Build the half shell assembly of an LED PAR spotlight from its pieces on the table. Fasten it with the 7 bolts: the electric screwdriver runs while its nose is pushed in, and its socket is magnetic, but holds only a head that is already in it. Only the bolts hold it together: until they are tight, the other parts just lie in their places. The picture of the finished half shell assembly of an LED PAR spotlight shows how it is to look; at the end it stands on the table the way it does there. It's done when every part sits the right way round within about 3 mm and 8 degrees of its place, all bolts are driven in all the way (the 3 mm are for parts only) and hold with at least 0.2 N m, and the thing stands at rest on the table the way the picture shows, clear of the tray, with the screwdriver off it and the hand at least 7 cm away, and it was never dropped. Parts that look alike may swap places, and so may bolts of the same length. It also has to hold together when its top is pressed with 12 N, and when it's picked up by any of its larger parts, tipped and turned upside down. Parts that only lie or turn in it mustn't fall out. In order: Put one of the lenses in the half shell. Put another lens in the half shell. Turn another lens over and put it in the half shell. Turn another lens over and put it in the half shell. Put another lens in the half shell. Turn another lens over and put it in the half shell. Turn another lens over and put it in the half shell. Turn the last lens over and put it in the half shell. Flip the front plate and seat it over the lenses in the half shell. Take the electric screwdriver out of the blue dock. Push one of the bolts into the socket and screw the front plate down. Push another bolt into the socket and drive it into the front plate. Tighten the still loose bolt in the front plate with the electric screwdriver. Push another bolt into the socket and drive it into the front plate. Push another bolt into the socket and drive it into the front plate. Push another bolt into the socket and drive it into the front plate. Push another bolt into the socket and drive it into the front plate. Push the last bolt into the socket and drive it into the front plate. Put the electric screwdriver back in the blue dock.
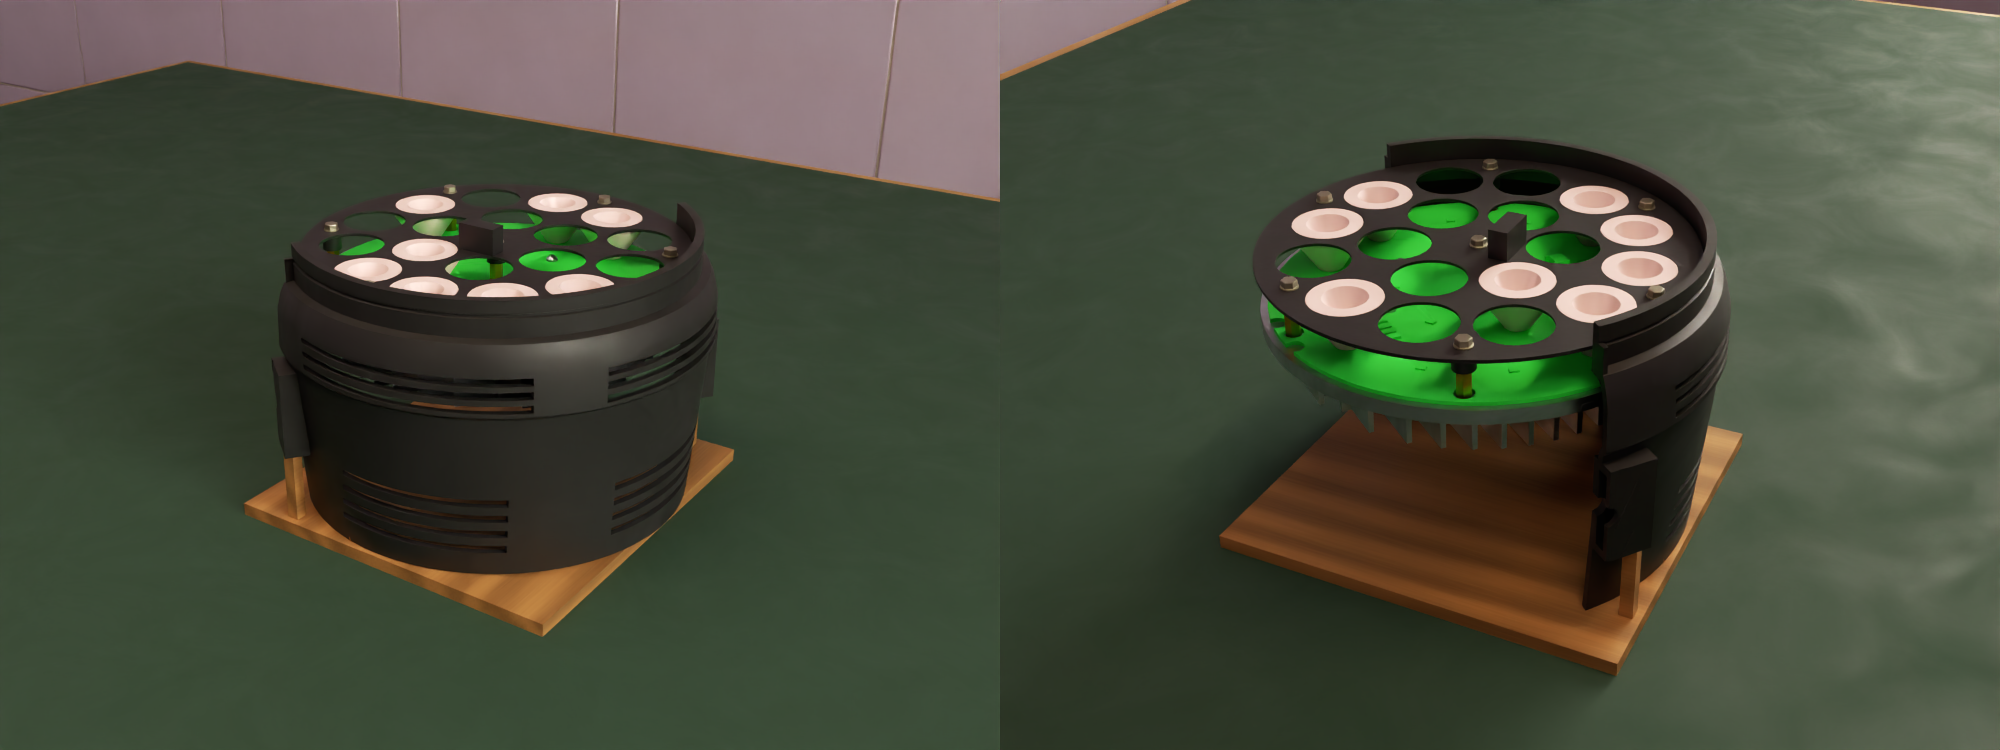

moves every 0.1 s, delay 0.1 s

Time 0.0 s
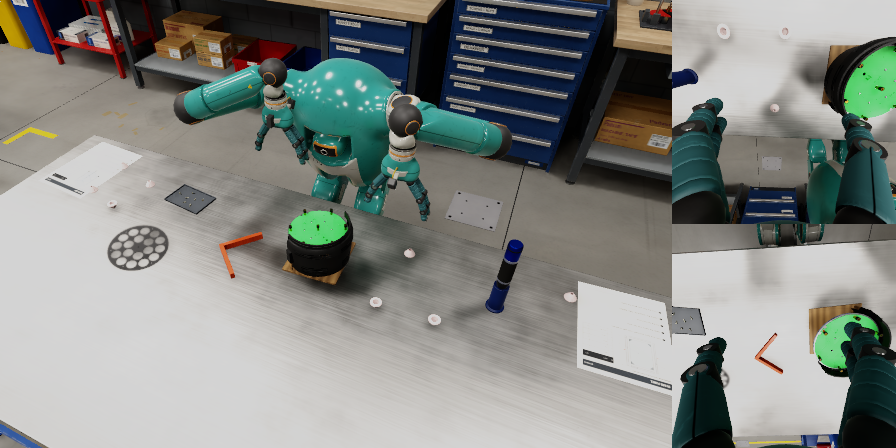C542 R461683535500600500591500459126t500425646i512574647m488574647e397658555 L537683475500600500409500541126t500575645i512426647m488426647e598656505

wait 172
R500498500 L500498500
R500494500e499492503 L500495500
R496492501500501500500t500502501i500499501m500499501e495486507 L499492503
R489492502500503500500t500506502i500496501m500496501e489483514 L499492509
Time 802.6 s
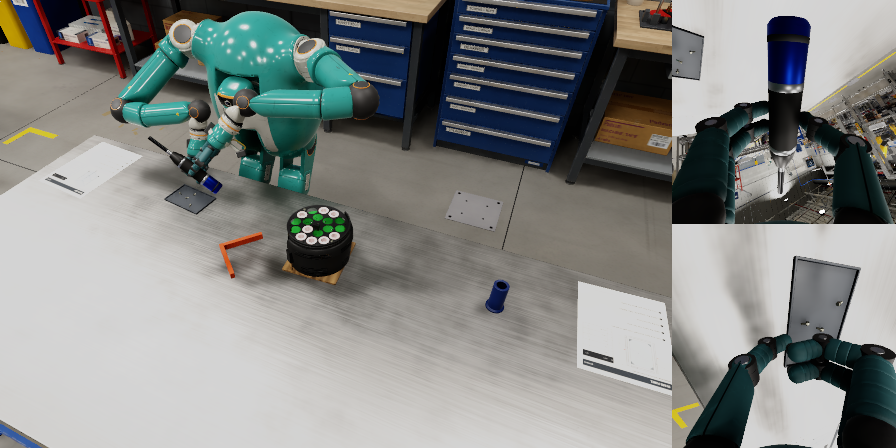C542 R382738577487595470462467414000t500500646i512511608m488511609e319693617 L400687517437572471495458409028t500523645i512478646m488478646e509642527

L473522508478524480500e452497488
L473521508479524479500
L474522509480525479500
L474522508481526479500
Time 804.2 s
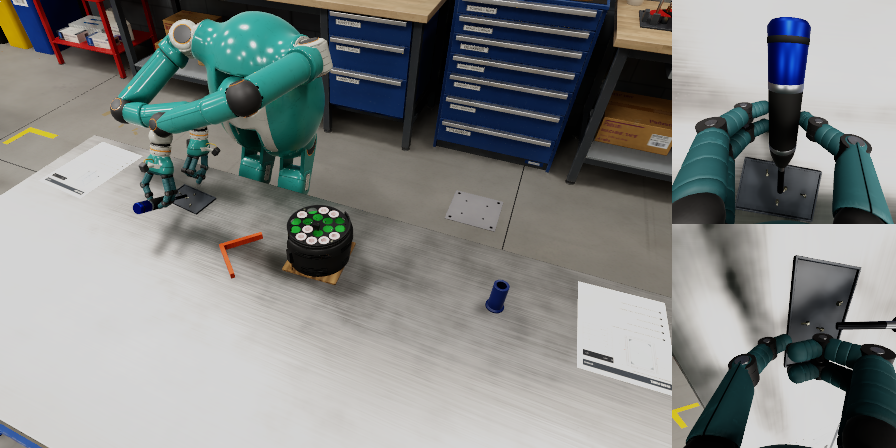C542 R382738577487595470462467414000t500500646i512511608m488511609e319693617 L363725532482590460408500540028t500523645i512478646m488478646e439642536

L502502505
hold
hold
hold
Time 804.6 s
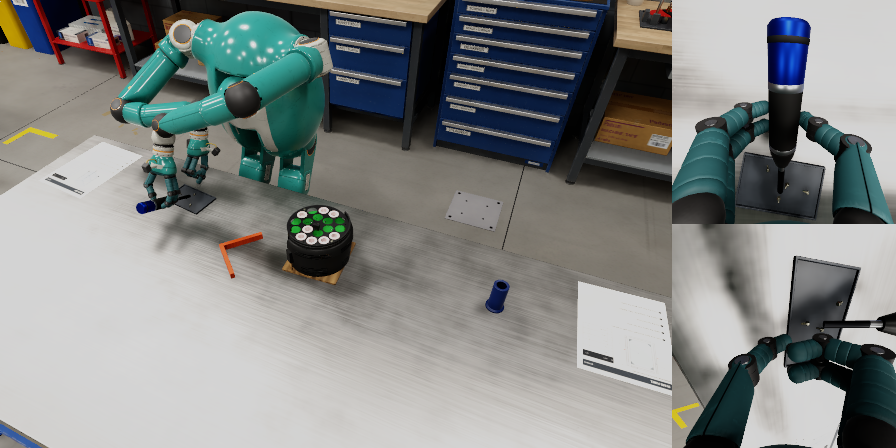C542 R382738577487595470462467414000t500500646i512511608m488511609e319693617 L364726533483590459408500540028t500523645i512478646m488478646e439643536

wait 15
Li500520492
hold
hold
hold
hold
hold
R500500499 L500499501500501500500
R500501495500501500500 L500500504500502500500
R499503491500502500500 L500502506500503501500
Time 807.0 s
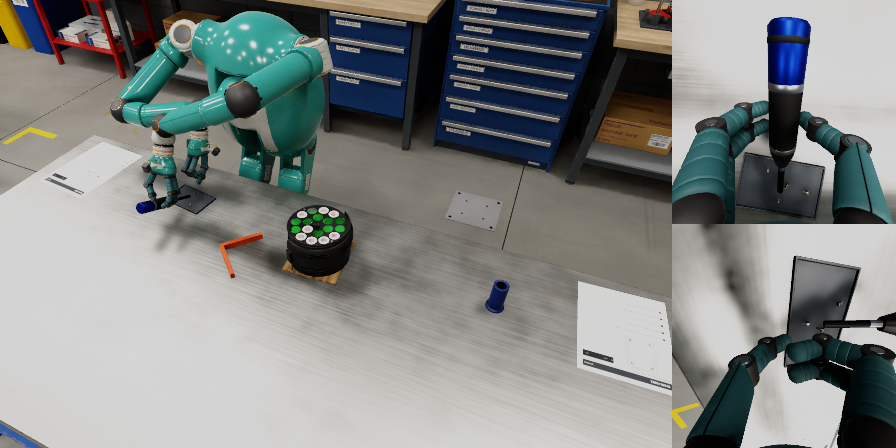C542 R382738577487595470462467414000t500500646i512511608m488511609e319693617 L364726533482590459409500541028t500523645i512478646m488478646e439643536

R498505488500502500500 L501504508500504501500
R498507487500502500500 L501505507500503500500e498499501
R499507490500502500500 L501504505
R499506494 L501502503
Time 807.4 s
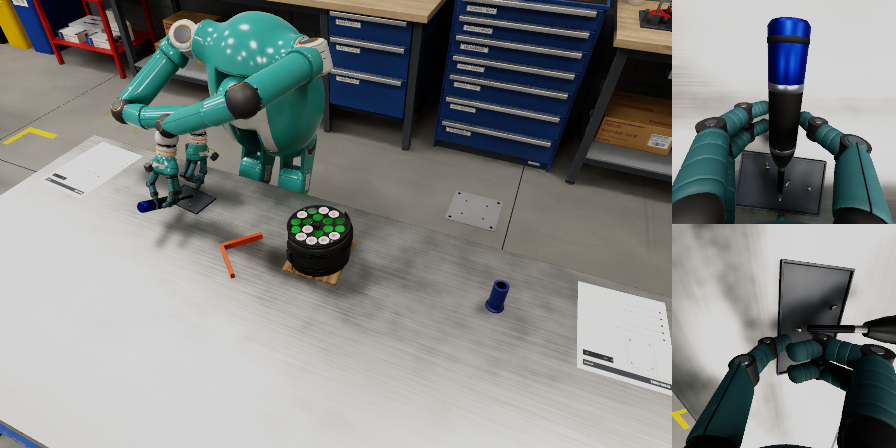C542 R381741572486595471459468415000t500500646i512511608m488511609e320694616 L364729536480589460411500545028t500523645i512478646m488478646e438643536

R499504497
R499503499
hold
R500501500
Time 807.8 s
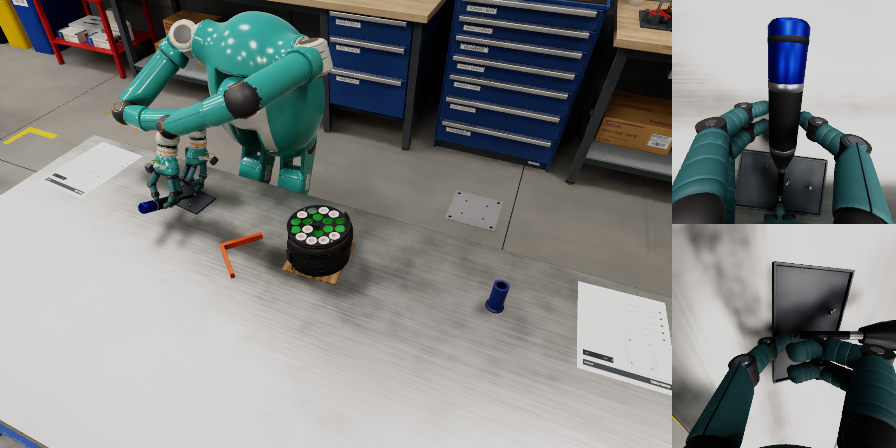C542 R381742571486595471458468415000t500500646i512511608m488511609e320694616 L364729537480590460411500545028t500523645i512478646m488478646e438643536

hold
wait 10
L500499501
R500500499 L501499503
hold
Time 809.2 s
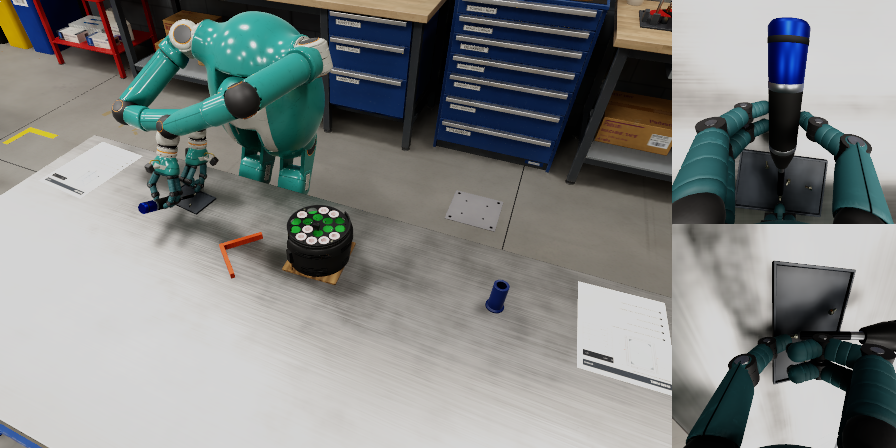C542 R381743571486595471458468415000t500500646i512511608m488511609e320694616 L364729537480590460411500545028t500523645i512478646m488478646e438643536

L501499502
hold
hold
hold
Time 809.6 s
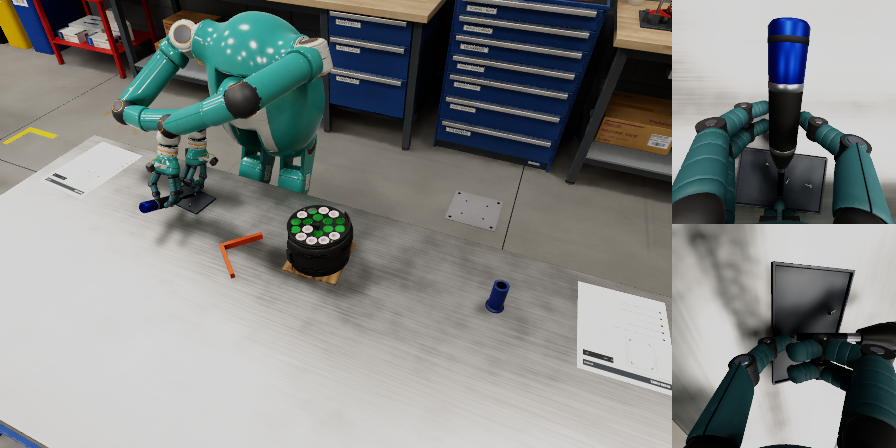C542 R381743570486595471458468415000t500500646i512511608m488511609e321694616 L365729538480590460411500545028t500523645i512478646m488478646e438643536

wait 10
R500500499
hold
R499500498
hold
R499500499
